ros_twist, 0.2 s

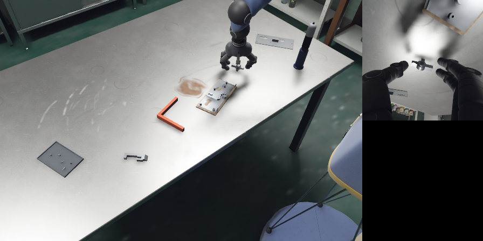R 744 -149 45, 14 -32 -94, 82 57 -7, 70, tips 0 -47 177, 15 45 179, -15 46 179. Base. Camera 95 848 997, 47 -45 -76, -70 -72 0

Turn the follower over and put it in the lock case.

twist: {linear: {x: 0.003, y: -0.001, z: -0.024}, angular: {x: 0.00, y: 0.00, z: 0.00}}
gripper: {position: 0.070}
thumb: {thumb_x: 0.000, thumb_y: 0.000, thumb_z: 0.000}
index: {index_x: 0.000, index_y: 0.000, index_z: 0.000}
middle: {middle_x: 0.000, middle_y: 0.000, middle_z: 0.000}
cmd_vel: {linear: {x: 0.000, y: 0.000}, angular: {z: 0.00}}
